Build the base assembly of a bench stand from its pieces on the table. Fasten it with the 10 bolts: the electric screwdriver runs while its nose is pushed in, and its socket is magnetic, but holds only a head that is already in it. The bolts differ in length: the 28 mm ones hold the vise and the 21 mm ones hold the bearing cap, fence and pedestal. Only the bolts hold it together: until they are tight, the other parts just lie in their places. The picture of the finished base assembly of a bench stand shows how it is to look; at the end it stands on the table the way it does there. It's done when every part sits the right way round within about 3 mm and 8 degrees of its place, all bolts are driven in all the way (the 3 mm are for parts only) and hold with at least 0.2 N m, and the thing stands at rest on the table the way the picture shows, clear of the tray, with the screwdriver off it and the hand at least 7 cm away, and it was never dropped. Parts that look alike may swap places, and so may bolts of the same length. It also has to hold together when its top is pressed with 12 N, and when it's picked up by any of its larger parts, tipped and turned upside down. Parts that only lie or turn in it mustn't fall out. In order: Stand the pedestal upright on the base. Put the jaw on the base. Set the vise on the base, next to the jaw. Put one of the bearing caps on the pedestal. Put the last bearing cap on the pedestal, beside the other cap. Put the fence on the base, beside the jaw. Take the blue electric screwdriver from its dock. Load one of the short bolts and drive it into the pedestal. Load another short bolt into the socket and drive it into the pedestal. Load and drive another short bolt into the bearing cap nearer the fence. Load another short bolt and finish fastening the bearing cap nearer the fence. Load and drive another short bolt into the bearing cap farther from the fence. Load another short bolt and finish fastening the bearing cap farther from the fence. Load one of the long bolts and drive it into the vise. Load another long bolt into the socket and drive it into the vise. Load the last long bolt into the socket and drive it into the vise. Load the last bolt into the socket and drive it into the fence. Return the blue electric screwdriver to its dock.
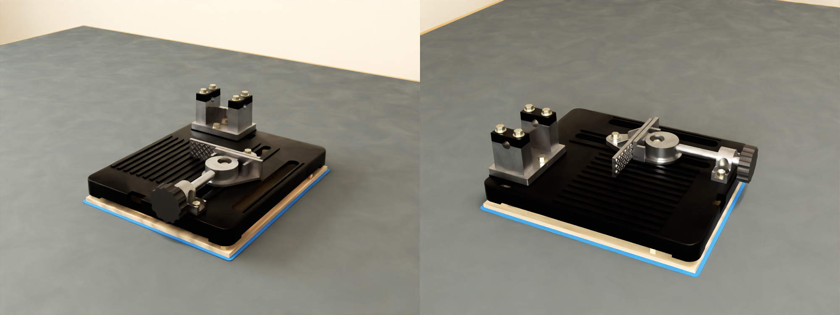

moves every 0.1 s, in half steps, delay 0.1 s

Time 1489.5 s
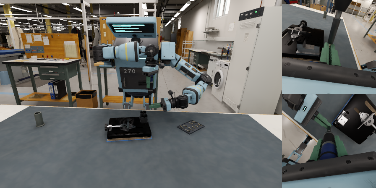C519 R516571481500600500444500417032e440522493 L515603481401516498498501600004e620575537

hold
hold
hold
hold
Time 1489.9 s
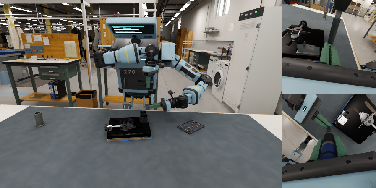C519 R516570481500600500444500417032e441530493 L515603481401516498498501600004e621576537

hold
R500504500
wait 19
L500498500501500502514
L500498500501500502509
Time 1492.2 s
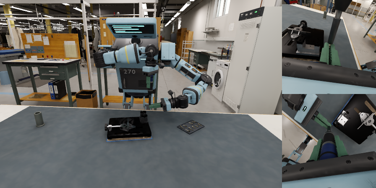C519 R516570481500600500444500417032e441530493 L515603481401516498498501600004e621575537

hold
hold
R500496500 L509498501
R500490500 L525496500
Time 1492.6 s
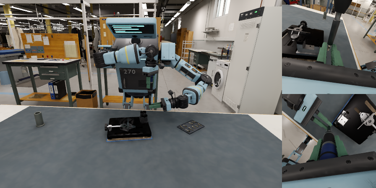C519 R516571481500600500444500417032e441530493 L515603481401515498498500600013e621576537

R494482496 L544488494493502490500
R489476487e492478501 L556476486482506470500
R476478470e477466501 L564472477471510457500
R457488451 L572488471467514450500
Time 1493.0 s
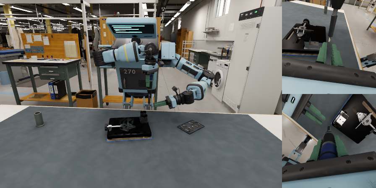C519 R514567479500600500444500417032e440528493 L525599479404529498501510600013e625568538

R446508442 L579504466468518447500
R448528441e459512496 L585512463470520445500
R460542454 L588518461472522446500
R477550474 L591522463474526445500
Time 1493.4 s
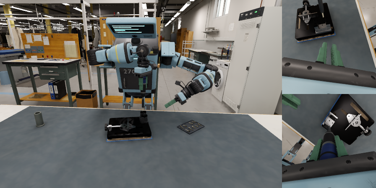C519 R503571467500600500444500417032e432527492 L543600472423563499522529593013e629556535

R491546490 L591524463476530445500
R497538497 L591530463479532446500e489486472
R499524498 L591534463482534445500
L591538463485536446500
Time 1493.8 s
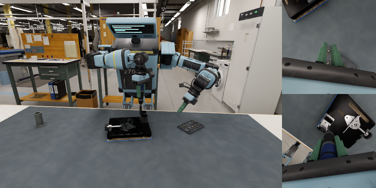C519 R501580465500600500444500417032e429532492 L563606463454589499553528580013e628553530

L585548464489536447500
L576554469492534450500
L560552477495530459500
L539544485497522472500
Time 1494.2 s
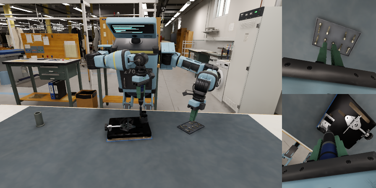C519 R501581465500600500444500417032e429533492 L580615456489599500578509562013e624553524

L519528494499512484500
L506514500
L500504500
hold
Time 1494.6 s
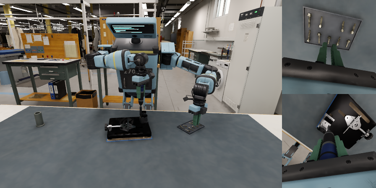C519 R501581465500600500444500417032e429533492 L585621455500600500583501555013e622555522

hold
hold
hold
hold
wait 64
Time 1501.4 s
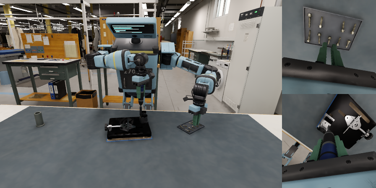C519 R501581465500600500444500417032e429533492 L584621455499600500583501555013e621555522

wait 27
R500500500
R501502502
R501506502
R500506500
R500504500
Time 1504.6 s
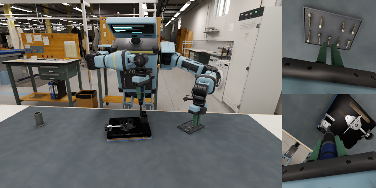C519 R501582465500600500444500417032e429533492 L584621455499600500583501555013e621555522

R500502500
R500502500
R500502500
R500504500
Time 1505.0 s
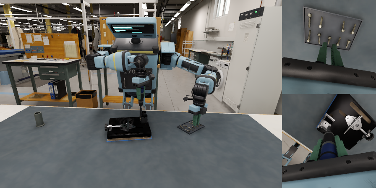C519 R501583465500600500444500417032e429534492 L584621455499600500583501555013e621555522

R500504500
R500504500
R500504500
R500506500
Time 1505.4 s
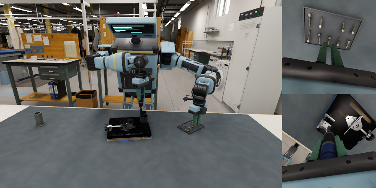C519 R501584465500600500444500417032e429534492 L584621455499600500583501555013e621555522

R500506500
R500506500
R501504502
R501504502
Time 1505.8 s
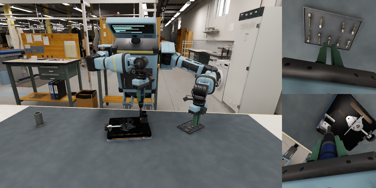C519 R501586465500600500444500417032e429535492 L584621455499600500583501555013e621555522

R500504500
hold
R500504500
hold
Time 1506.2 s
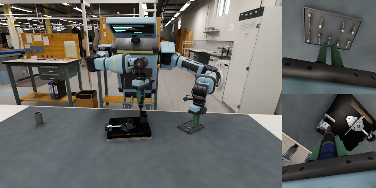C519 R501587465500600500444500417032e429536492 L584620455499600499583501555013e621555522

R500498500
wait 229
R500506500
R500514500
R500520500
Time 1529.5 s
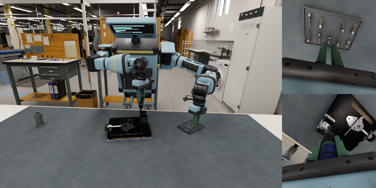C519 R501587465500600500444500417032e429536492 L584620455499600499583501555013e621555522

hold
R500514500
hold
hold
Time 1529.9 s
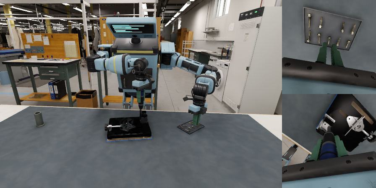C519 R501588465500600500444500417032e429537492 L584620455499600499583501555013e621555522

hold
hold
hold
Re501540504
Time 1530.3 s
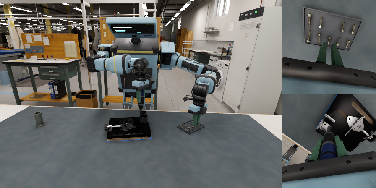C519 R501588465500600500444500417032e429537492 L584621455499600500583501555013e621555522

hold
R500510500
hold
hold
